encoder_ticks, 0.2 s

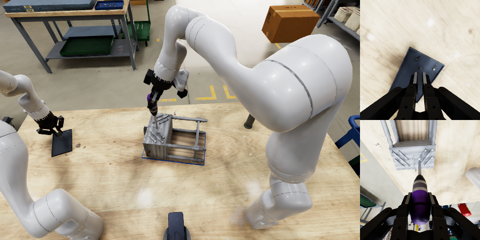R joints 84 24 64 87 -41 70 -119, 410 63 340, 10 37 -92, -97 26 0, 33. L joints -34 45 -6 90 6 45 -19, 507 593 53, 0 0 -100, 71 -70 0, 8. Camera -84 -5 821, 63 -4 -77, -7 -100 0
3003,2316,2777,3043,1579,2849,693,33,1658,2561,1981,3074,2111,2560,1831,8

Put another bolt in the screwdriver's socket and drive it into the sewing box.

3003,2315,2777,3043,1580,2850,693,22,1690,2558,2033,3072,2060,2561,1689,9
